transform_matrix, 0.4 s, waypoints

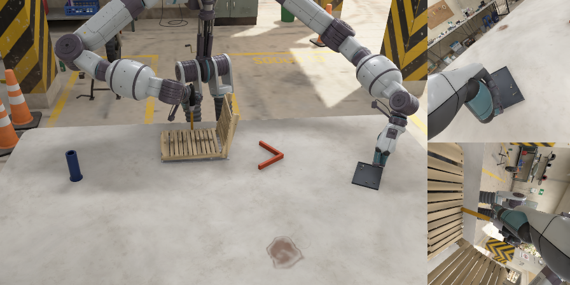R 292 -156 155, 7 89 -44, -99 1 -14, 0, tips 86 117 98, 31 58 101, 7 49 87. L 819 318 28, -12 -2 -99, -64 76 7, 0, tips 24 -50 133, 28 -66 135, 9 -56 79. Base. Camera 1711 -815 966, -75 37 -54, 44 90 0
right matrix: 0.120 -0.990 0.071 0.292 -0.447 0.010 0.895 -0.156 -0.887 -0.139 -0.441 0.155; gripper: 0.000; thumb: 0.086 0.117 0.098; index: 0.031 0.058 0.101; middle: 0.007 0.049 0.087
left matrix: -0.755 -0.644 -0.122 0.819 -0.648 0.762 -0.016 0.318 0.103 0.067 -0.992 0.028; gripper: 0.000; thumb: 0.024 -0.050 0.133; index: 0.028 -0.066 0.135; middle: 0.009 -0.056 0.079
base: 0.000 0.000 0.000

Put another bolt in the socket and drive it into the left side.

right matrix: 0.118 -0.990 0.071 0.292 -0.439 0.012 0.899 -0.156 -0.891 -0.137 -0.433 0.154; thumb: 0.083 0.118 0.098; index: 0.031 0.058 0.096; middle: 0.007 0.051 0.081
left matrix: -0.755 -0.644 -0.122 0.819 -0.648 0.762 -0.016 0.318 0.104 0.067 -0.992 0.028; thumb: 0.025 -0.055 0.130; index: 0.029 -0.061 0.133
